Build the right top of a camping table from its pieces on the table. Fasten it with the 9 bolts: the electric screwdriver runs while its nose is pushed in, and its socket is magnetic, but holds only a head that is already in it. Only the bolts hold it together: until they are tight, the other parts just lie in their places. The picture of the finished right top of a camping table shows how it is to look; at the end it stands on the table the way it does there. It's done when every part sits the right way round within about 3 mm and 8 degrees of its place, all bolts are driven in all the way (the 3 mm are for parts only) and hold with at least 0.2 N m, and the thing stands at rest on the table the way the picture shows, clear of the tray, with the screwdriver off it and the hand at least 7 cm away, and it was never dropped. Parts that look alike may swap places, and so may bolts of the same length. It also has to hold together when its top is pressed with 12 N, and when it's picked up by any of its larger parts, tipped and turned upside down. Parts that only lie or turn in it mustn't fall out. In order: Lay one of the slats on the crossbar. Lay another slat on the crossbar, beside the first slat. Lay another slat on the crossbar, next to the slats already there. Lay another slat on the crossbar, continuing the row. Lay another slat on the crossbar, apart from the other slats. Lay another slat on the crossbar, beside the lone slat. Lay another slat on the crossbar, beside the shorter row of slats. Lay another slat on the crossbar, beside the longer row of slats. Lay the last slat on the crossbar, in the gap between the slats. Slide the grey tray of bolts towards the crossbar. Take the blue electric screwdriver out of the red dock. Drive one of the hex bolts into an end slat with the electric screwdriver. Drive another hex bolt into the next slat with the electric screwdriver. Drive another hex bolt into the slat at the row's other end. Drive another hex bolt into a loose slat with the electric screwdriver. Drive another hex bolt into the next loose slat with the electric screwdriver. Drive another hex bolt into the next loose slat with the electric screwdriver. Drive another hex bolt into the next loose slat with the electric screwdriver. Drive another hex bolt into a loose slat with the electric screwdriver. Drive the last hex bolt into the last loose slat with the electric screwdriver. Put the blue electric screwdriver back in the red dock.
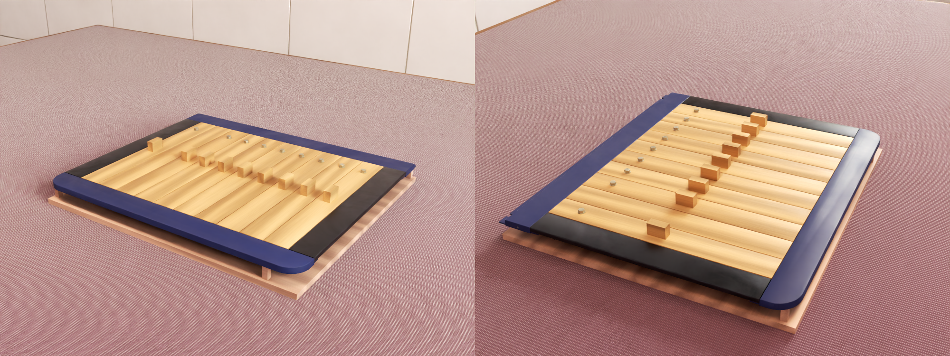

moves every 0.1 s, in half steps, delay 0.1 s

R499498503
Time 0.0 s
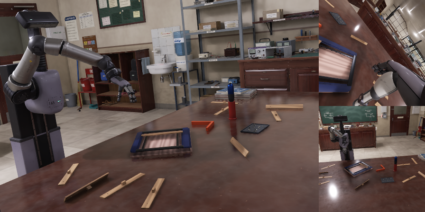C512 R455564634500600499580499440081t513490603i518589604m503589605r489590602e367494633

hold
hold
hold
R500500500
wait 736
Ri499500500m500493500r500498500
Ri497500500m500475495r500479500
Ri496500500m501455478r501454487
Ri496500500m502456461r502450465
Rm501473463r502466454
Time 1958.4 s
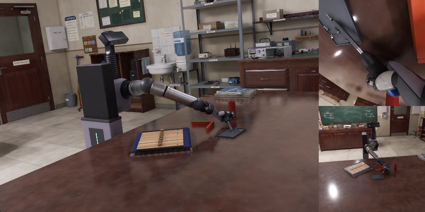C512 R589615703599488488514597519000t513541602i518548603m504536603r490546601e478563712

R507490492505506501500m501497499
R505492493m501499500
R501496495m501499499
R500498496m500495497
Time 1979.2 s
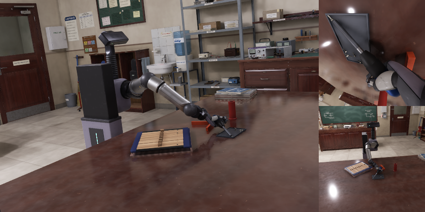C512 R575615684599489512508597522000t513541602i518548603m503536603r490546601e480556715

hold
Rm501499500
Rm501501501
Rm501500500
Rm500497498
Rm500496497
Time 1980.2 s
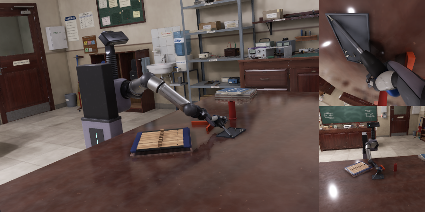C512 R575615684599489512508597522000t513541602i518548603m503536603r490546601e480556715

Rm500497499
hold
Rm501498499
Rm501500500
R497494502503496501500m501499500
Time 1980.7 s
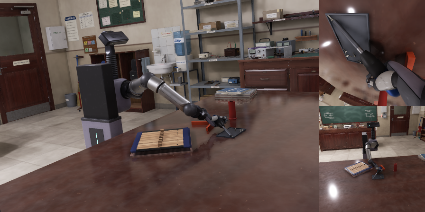C512 R575615684599489512508597522000t513541602i518549603m504536603r490546601e480556715

R493492500503494501500m500497498
R489488497504490500500m500496497
R489488497503490501500m500496498
R493490500503492501500m501500500
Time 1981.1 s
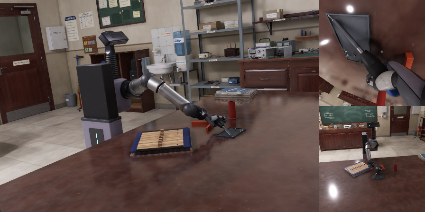C512 R574614684598489515508597524000t513541602i518549603m503535602r490546601e480557715

R497494499m500501501
R500496500
R502498499m500497499
hold
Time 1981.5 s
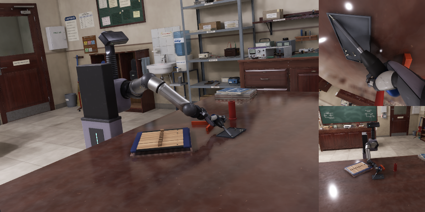C512 R573614683598489518507596525000t513541602i518549603m503537603r490546601e481557715

R501498502m501498499
R501498502m501500500
R500498500m501499500
R501496497m500497498
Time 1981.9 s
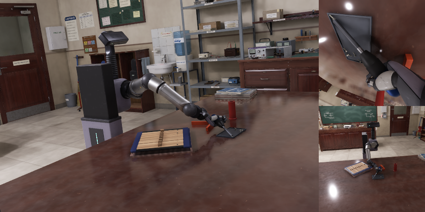C512 R574614683598488518507596525000t513541602i518549603m504537603r490546601e481558715

Rm500496498
R501496497
Rm501500500
R502496499501500502500i499493497
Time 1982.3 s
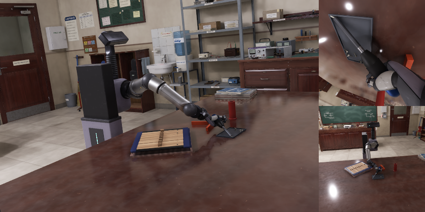C512 R574614682598489517507596525000t513541602i518548603m503536603r490546601e481558715

R501496497m501499500
R501498497m500496498
R499498503m500495497
Rm500496498
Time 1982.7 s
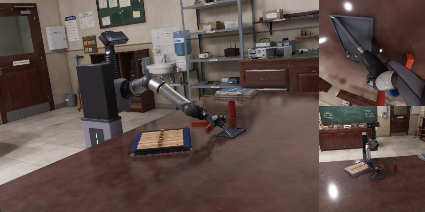C512 R574614682598489517506596526000t513541602i517548603m503536603r490546601e482558715

Rm501499500
Rm500498499
Rm501500500
Rm501498499
hold
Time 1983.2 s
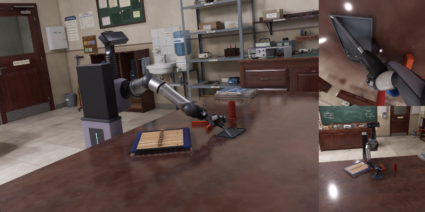C512 R574614682598489517506596526000t513541602i517548603m503537603r490546601e482558715

R499494505m500496498
R497490506m500495497
R495482512m500496498
R495476515m501499500
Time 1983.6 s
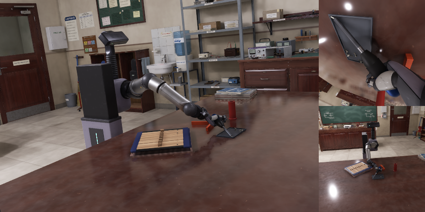C512 R574613682598489517506596526000t513541602i517548603m503536603r490546601e481558715

R493474520
R492478523m501500500
R495484519m501496498
R497490511m500495497
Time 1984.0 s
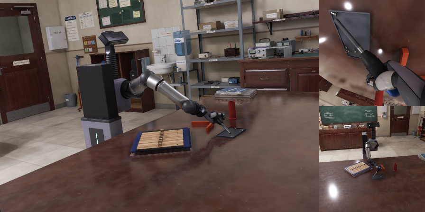C512 R573610685598489517506596526000t513541602i517548603m504537604r490546601e479554715

Rm500494496
Rm499492494
hold
Rm500497499
